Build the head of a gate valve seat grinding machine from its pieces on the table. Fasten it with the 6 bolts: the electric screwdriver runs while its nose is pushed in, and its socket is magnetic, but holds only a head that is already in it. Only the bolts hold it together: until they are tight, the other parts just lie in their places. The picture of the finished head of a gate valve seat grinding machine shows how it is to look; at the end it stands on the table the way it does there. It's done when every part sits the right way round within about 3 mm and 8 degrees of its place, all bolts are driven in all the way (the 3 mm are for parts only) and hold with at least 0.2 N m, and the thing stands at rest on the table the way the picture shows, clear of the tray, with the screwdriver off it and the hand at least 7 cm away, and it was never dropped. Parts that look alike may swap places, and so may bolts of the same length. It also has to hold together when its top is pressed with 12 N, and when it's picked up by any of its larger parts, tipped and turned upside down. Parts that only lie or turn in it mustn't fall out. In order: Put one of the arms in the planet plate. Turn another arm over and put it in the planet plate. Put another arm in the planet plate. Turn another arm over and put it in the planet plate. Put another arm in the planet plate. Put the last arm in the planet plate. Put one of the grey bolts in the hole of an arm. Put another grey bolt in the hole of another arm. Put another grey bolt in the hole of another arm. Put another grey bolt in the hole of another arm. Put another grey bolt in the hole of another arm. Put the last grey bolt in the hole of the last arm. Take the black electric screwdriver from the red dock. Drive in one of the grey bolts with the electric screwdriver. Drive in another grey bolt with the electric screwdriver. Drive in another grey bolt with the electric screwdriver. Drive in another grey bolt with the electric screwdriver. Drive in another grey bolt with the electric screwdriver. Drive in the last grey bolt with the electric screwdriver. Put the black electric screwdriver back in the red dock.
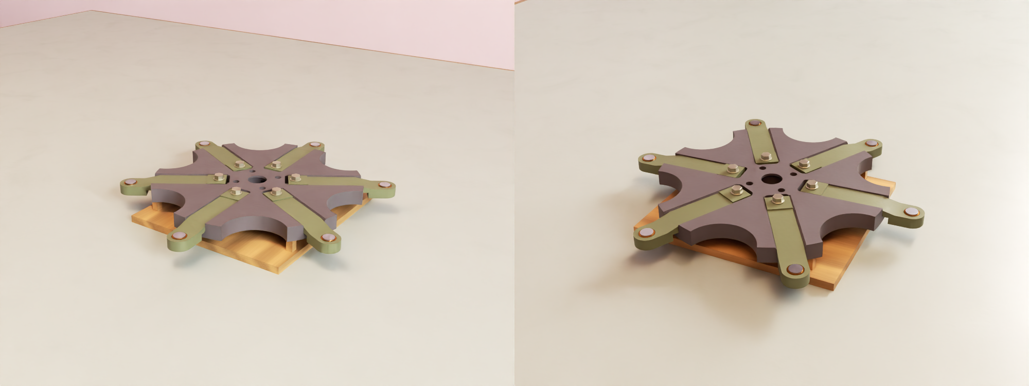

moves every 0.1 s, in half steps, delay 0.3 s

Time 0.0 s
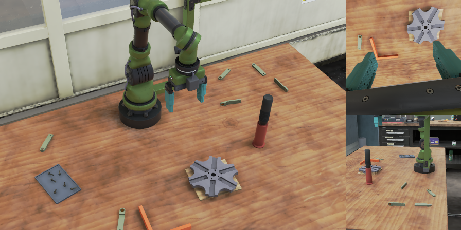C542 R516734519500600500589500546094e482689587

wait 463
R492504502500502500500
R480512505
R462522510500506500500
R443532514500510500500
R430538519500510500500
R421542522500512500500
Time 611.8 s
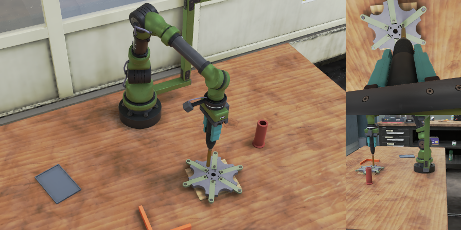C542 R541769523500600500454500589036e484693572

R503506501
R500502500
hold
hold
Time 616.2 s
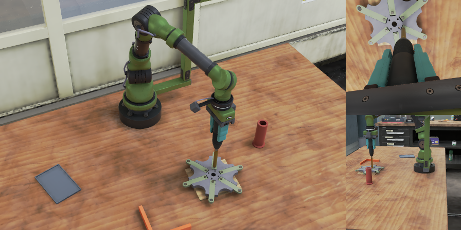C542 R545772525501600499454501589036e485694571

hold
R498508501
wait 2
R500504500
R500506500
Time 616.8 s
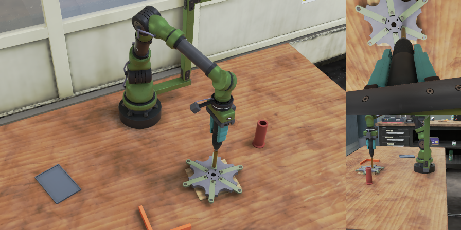C542 R545773525500600499454501589036e485694571

hold
hold
hold
R500506500
hold
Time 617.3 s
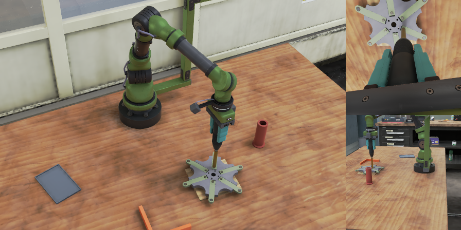C542 R545773525500600499454500589036e485694570

R498506501
R498506501
R500506500
R500508500
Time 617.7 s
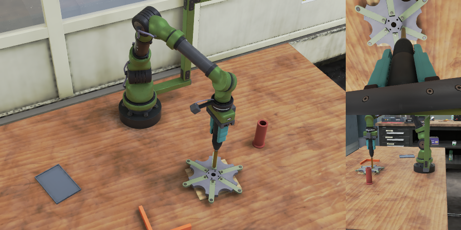C542 R545774525500600500454500589036e485694570

hold
hold
hold
R500508500
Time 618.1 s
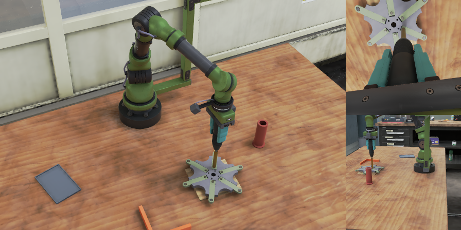C542 R545774525500600500454500589036e486694570

hold
hold
hold
hold
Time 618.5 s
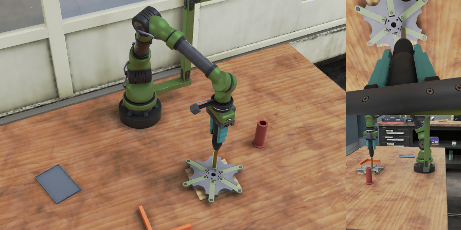C542 R545774525500600500454500589036e486694570

hold
R498508501
hold
hold
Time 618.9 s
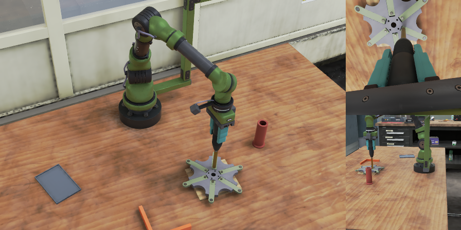C542 R545774525500600500454500589036e486694570

hold
hold
hold
R500506500
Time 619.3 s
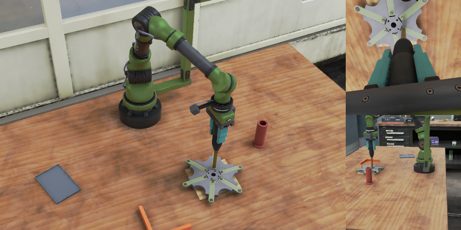C542 R545775525500600499454501589036e485694570

hold
R500506500
hold
R500508500
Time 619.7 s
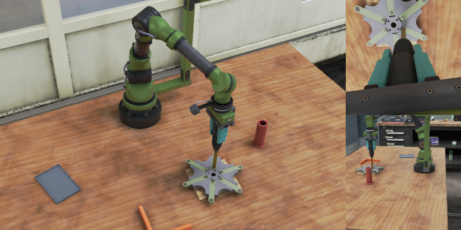C542 R545775525500600500454500589036e486694570

hold
hold
hold
hold
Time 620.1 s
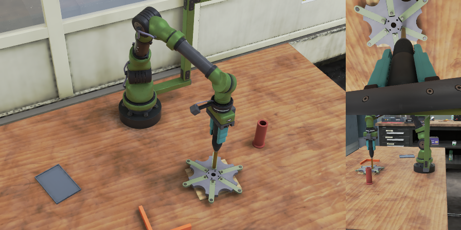C542 R545775525500600500454500589036e486694570

hold
hold
hold
R498506501
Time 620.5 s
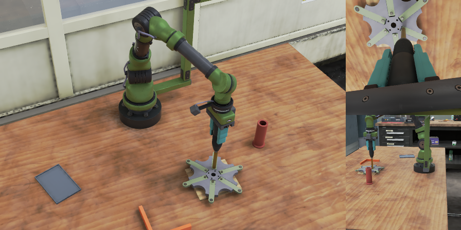C542 R545775525500600500454500589036e486694570

hold
hold
R500506500
hold
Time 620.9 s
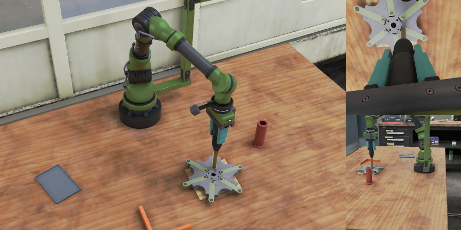C542 R545775525500600500454500589036e486694570

hold
hold
hold
hold
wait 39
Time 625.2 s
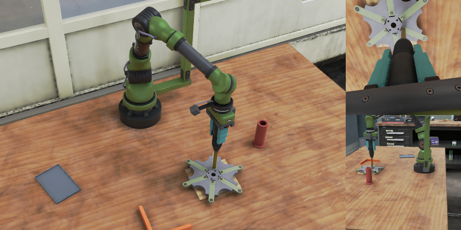C542 R545775525500600500454500589036e486694570

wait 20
R501502502
R499492503
R499478503
R501464502
R506452503
